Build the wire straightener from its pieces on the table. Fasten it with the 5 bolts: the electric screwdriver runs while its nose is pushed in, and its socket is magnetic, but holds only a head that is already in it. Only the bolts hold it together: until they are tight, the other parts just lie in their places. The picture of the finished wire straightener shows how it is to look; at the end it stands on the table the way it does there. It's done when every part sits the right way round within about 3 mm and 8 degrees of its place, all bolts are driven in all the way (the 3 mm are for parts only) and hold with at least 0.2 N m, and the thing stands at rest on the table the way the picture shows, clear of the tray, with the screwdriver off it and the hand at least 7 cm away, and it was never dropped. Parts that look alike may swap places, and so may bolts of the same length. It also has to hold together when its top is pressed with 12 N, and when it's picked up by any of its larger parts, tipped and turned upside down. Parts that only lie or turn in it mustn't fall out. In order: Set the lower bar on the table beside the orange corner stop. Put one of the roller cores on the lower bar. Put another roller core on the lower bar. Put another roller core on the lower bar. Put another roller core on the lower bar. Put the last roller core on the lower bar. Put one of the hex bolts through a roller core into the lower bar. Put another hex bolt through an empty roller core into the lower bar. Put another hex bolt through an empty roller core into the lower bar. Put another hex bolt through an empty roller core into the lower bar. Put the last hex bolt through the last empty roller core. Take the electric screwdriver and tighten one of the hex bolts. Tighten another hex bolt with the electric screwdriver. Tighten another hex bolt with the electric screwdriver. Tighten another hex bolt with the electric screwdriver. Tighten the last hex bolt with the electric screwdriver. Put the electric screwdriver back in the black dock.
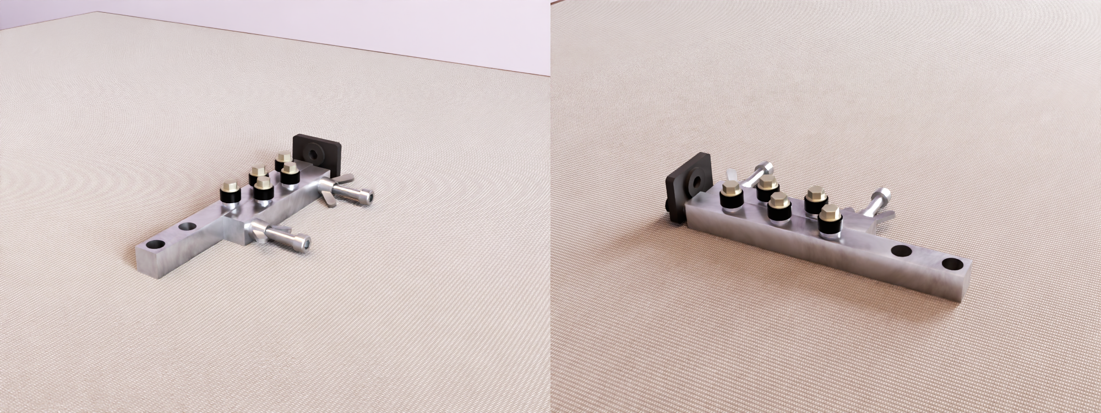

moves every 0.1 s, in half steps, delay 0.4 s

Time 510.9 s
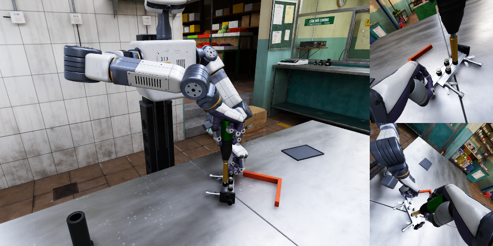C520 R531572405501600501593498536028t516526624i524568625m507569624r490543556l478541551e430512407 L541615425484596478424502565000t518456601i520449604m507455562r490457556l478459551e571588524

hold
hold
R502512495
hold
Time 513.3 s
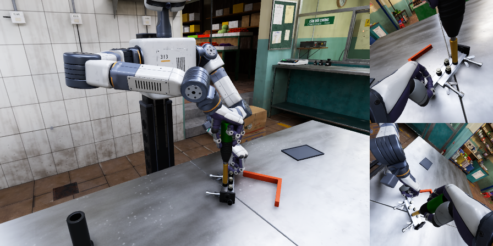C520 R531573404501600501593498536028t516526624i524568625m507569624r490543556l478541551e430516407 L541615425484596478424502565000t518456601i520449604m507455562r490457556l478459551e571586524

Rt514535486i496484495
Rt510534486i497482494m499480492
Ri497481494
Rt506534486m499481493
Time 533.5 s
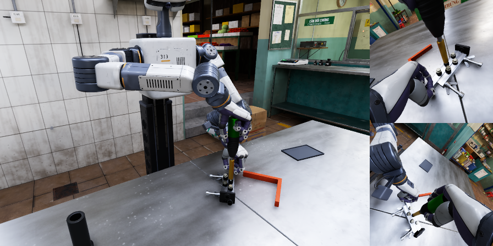C520 R537571408499600503593500536029t516526624i523569625m506571625r490543556l479542551e436519407 L541615425484596478424502565000t518456601i520450604m507455562r490457556l479459551e570586524

hold
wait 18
R503506496
hold
R503504496
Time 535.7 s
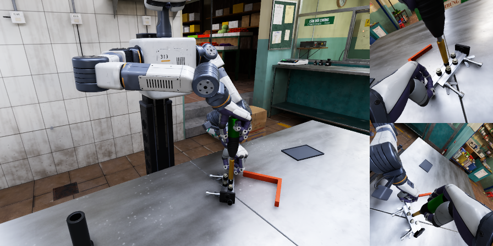C520 R537571408499600503593500536029t516526624i523569625m506571625r490543556l479542551e436519407 L541615425484596478424502565000t518456601i520450604m507455562r490457556l479459551e570586524

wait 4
Re500514500
Le497506506
hold
hold
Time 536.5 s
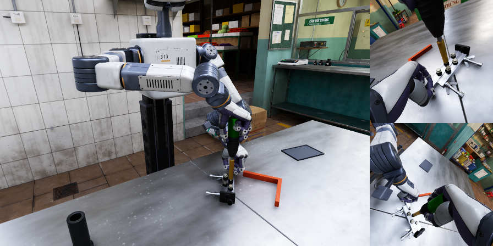C520 R537571408499600503593500536029t516526624i523569625m506571625r490543556l479542551e436519407 L541615425484596478424502565000t518456601i520450604m507455562r490457556l479459551e570586524

hold
hold
hold
hold
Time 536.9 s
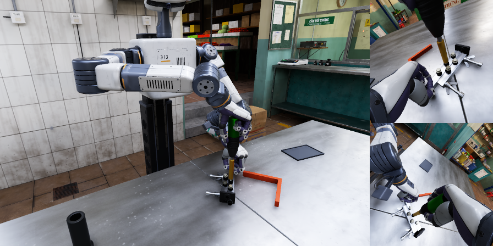C520 R537571408499600503593500536029t516526624i523569625m506571625r490543556l479542551e436520407 L541615425484596478424502565000t518456601i520450604m507455562r490457556l479459551e571586524

hold
hold
hold
hold
Rm500487495
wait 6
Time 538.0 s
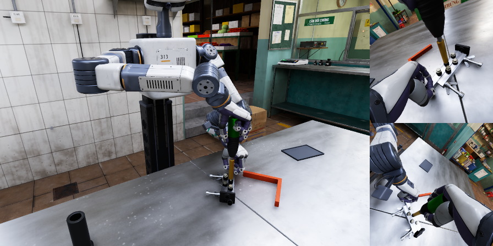C520 R537571408499600503593500536029t516526624i523569625m507571625r490543556l479542551e436520407 L541615425484596478424502565000t518456601i520450604m507455562r490457556l479459551e571586524

hold
hold
hold
hold
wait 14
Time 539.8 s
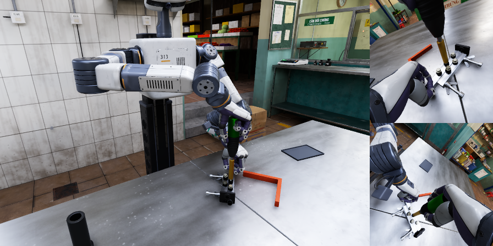C520 R537571408499600503593500536029t516526624i523569625m507571625r490543556l479542551e436520407 L541615425484596478424502565000t518456601i520450604m507455562r490457556l479459551e571586524

hold
Rt502526491i498487497
R503506496t503532488i498484496m499484494
R503510496t503533487i498484495m499483493
hold
R502510495
R502510495
R502512495
hold
R503512496
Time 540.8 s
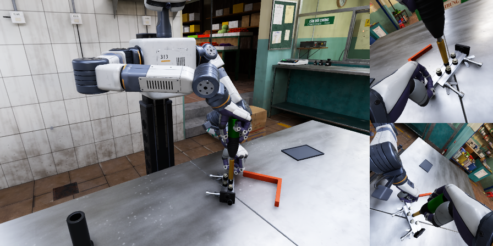C520 R537572409499600503593500536028t516527624i523569625m506570624r490543556l479542551e436520407 L541615425484596478424502565000t518456601i520449604m507455562r490457556l479459551e571586524

Rt505532487i498483495m499480493l500500499
R502512495i498483495m499480494
hold
hold
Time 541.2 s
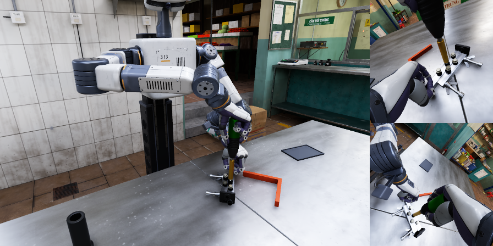C520 R537572409499600504593500536023t516531623i524567624m506571624r490543556l478541551e436520407 L541615425484596478424502565000t518456601i520449604m507455562r490457556l478459551e571586524

R502512495
hold
R502512495
hold
